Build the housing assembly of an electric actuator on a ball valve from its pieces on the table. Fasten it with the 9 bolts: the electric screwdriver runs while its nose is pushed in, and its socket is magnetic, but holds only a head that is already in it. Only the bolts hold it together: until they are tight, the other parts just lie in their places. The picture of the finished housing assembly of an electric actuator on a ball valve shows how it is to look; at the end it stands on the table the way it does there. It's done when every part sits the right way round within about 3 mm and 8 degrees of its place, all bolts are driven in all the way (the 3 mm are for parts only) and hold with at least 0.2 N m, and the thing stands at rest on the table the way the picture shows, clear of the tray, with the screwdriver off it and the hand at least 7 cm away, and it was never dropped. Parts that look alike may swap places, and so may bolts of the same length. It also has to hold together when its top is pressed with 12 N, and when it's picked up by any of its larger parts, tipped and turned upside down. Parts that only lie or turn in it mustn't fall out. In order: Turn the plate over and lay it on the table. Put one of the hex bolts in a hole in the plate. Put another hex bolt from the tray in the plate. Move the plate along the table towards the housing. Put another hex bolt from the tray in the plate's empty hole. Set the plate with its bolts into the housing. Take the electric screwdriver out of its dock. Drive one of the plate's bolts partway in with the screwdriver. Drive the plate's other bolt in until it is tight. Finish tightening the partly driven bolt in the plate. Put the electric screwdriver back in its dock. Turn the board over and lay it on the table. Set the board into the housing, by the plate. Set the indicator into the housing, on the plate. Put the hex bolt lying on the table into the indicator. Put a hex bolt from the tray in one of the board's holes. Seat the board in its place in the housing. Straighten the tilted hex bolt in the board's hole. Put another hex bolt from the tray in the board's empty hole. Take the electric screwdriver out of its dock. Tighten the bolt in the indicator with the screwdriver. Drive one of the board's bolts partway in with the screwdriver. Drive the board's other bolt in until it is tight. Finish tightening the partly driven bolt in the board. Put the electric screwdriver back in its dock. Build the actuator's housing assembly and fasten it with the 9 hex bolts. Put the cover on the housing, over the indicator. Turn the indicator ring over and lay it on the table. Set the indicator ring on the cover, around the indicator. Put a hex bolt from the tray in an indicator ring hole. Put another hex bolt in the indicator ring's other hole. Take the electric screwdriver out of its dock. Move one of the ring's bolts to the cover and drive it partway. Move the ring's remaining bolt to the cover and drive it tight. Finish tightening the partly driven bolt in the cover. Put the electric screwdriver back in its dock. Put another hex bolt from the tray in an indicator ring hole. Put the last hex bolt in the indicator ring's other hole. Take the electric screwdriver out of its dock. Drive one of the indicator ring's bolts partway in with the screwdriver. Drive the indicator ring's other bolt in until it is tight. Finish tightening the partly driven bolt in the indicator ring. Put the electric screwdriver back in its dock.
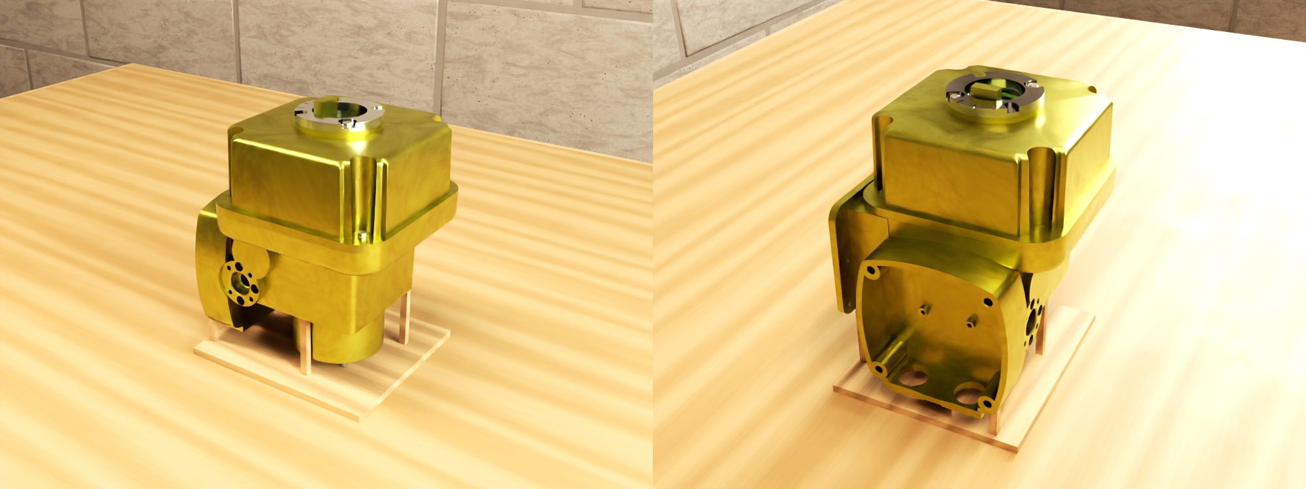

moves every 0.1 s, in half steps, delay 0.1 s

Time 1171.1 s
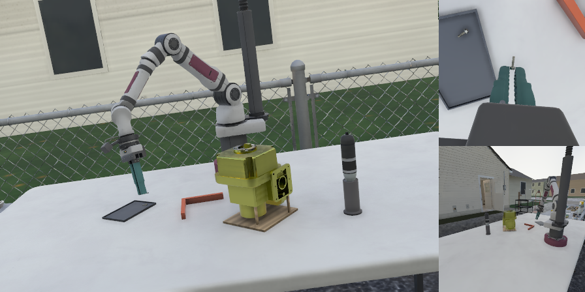C513 R428609587514596474567472431006

R566428457466450494500
R568430457466450496500
R570434459464450494500
R573438460462452495500
R575442461460452495500
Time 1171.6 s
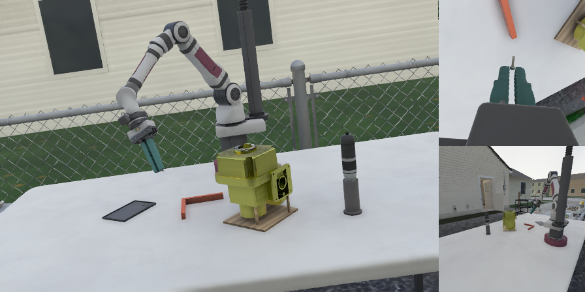C513 R446590575533584457587455480006

R577446461460452495500
R577450459459454493500
R577456459457456494500
R577462461455456494500
R575466461455458492500
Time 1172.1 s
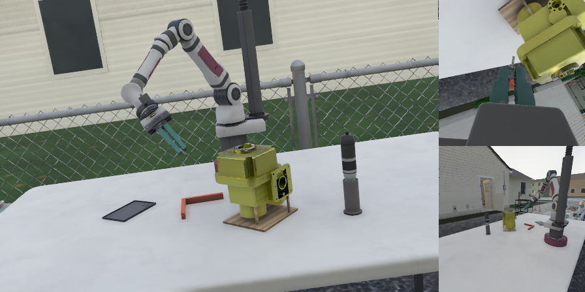C513 R469574564559562448581457540006

R576470463453460491500
R576476463451462491500
R574482464453464491500
R571490462454468490500
R563494464456472490500
